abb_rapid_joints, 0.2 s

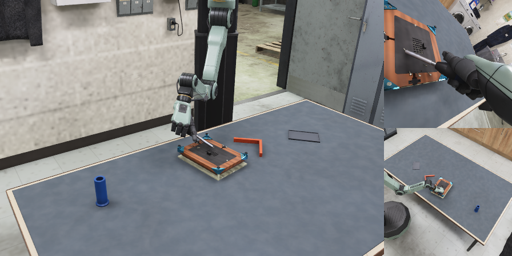R joints 22 28 95 0 -84 -21, 690 -241 69, -3 -22 -97, 100 -9 -1, 0, tips 80 115 94, 28 39 89, 7 36 73, -15 35 62. Torso joints 537. Base. Camera 2132 -265 836, -90 5 -44, 5 100 1
MoveAbsJ [21.9,27.6,94.7,0.1,-84.1,-21.1], vmax, fine, tool0;
g_MoveTo 0.0;
Set_thumb [80.4,114.6,94.4];
Set_index [27.8,39.3,88.8];
Set_middle [7.2,35.8,72.5];
Set_ring [-15.4,34.7,62.3];
Set_torso [536.6];
Set_base [0.0,0.0,0.0];

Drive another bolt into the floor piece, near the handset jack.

MoveAbsJ [21.1,27.3,95.1,-0.3,-84.3,-20.5], vmax, fine, tool0;
Set_thumb [79.0,114.5,95.8];
Set_index [28.1,40.5,80.4];
Set_middle [6.9,40.6,69.3];
Set_ring [-15.6,39.0,58.3];
Set_base [-0.2,0.0,0.0];
